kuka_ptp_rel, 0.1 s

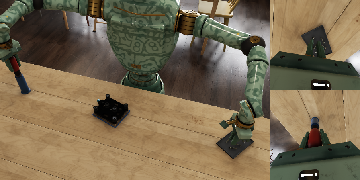R joints 130 76 -117 86 -118 108 -107, 484 -528 174, 0 0 -100, 99 -17 0, 34. L joints 115 70 -123 76 -104 83 -96, 500 543 59, 0 0 -100, -96 -27 0, 12. Torso joints 233. Base. Camera 1168 294 917, -68 -20 -71, -30 95 2

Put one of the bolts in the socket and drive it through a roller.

R: GRIP(0.2)
L: PTP_REL {A1 -1.08, A2 -0.06, A3 0.15, A4 -0.92, A5 0.68, A6 -0.98, A7 -0.53}
